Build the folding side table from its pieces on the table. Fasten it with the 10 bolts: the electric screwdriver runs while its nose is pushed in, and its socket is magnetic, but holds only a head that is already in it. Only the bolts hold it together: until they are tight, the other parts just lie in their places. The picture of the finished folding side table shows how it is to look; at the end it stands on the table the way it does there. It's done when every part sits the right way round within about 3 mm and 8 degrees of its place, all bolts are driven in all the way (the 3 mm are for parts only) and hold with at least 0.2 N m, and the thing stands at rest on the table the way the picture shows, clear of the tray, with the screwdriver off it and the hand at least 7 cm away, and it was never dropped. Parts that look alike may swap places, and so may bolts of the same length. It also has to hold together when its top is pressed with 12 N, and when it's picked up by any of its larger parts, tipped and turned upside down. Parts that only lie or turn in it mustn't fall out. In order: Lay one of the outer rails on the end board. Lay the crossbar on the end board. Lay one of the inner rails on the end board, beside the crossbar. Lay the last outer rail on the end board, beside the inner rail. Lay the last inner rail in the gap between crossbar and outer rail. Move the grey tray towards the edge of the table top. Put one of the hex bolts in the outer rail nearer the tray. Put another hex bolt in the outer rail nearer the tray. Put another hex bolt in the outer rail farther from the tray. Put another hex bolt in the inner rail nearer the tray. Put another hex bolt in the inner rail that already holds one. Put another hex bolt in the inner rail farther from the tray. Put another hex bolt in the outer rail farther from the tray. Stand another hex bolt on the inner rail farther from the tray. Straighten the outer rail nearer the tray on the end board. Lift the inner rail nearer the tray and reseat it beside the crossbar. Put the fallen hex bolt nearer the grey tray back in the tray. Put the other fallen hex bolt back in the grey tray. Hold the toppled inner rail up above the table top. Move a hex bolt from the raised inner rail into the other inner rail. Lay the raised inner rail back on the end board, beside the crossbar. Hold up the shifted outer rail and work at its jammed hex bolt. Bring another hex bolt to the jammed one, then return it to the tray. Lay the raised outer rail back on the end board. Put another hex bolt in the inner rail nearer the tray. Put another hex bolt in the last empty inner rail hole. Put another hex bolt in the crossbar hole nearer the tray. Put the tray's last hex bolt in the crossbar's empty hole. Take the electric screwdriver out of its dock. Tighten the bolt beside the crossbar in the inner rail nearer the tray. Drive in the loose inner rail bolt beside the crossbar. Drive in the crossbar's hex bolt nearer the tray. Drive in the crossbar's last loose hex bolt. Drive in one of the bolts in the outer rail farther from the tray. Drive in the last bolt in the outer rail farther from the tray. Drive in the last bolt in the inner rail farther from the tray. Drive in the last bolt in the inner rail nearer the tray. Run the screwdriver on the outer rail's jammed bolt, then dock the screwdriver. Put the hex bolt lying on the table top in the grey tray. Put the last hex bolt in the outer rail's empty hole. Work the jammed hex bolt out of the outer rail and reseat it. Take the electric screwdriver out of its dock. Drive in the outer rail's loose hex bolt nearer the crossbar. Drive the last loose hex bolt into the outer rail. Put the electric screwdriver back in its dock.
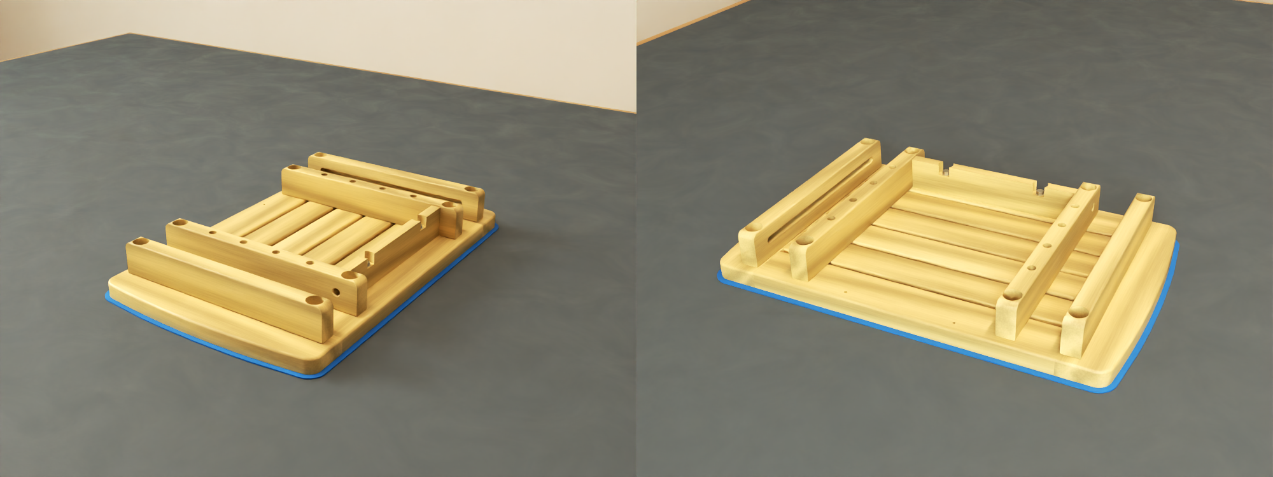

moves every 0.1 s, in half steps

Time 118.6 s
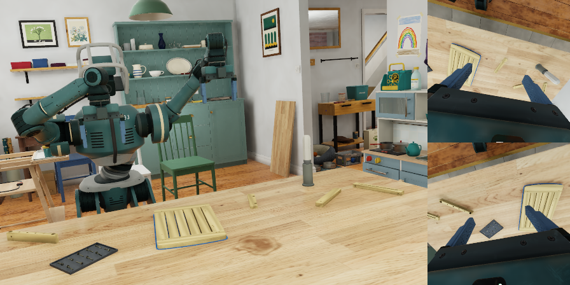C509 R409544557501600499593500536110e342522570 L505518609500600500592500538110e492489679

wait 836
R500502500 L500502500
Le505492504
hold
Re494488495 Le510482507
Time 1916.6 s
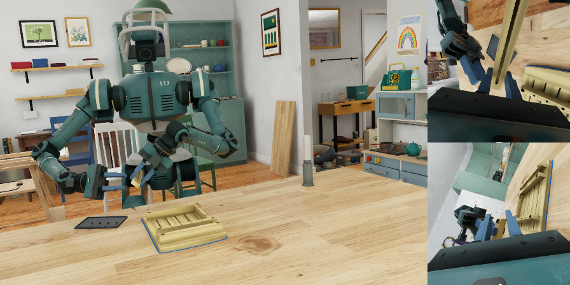C509 R423573548595496470489588454030e328558624 L430577559430571491571570509027e508563622

hold
hold
hold
hold
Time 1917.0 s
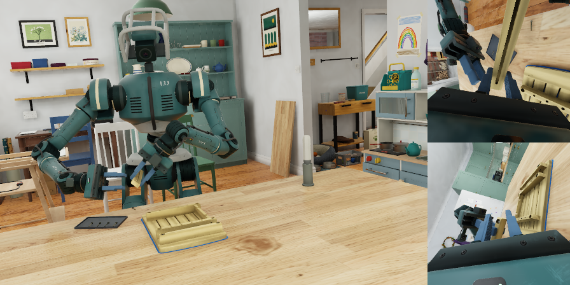C509 R423573548595496470489588454030e328558624 L430577559430571491571570509027e508563622

hold
hold
hold
hold
hold
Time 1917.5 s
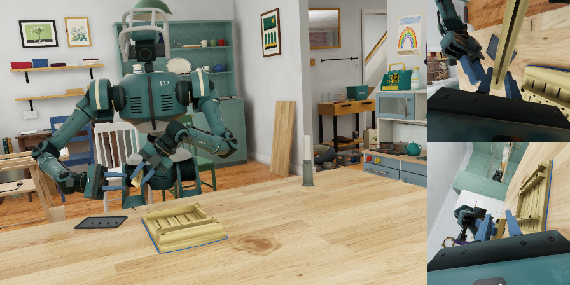C509 R423573548595496470489588454030e328558624 L430577559430571491571570509027e508563622

hold
hold
hold
hold
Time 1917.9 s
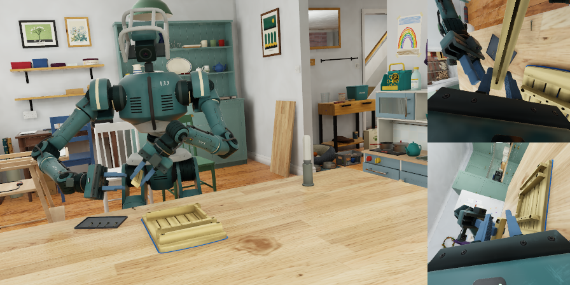C509 R423573548595496470489588454030e328558624 L430577559430571491571570509027e508563622

hold
hold
hold
hold
hold
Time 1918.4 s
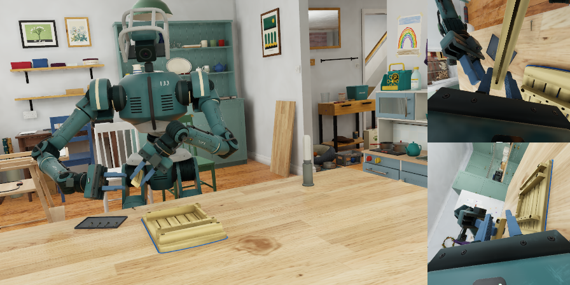C509 R423573548595496470489588454030e328558624 L430577559430571491571570509027e508563622

hold
hold
hold
hold
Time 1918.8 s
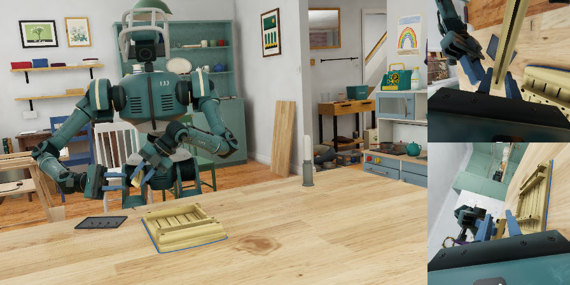C509 R423573548595496470489588454030e328558624 L430577559430571491571570509027e508563622

hold
hold
hold
hold
hold
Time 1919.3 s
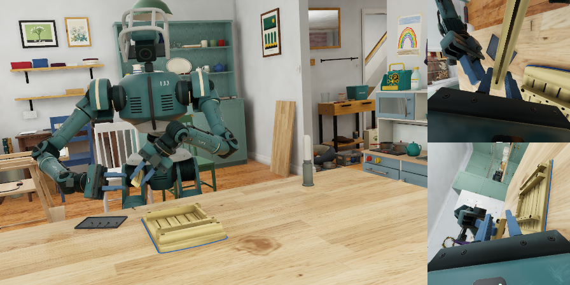C509 R423573548595496470489588454030e328558624 L430577559430571491571570509027e508563622

hold
hold
hold
hold
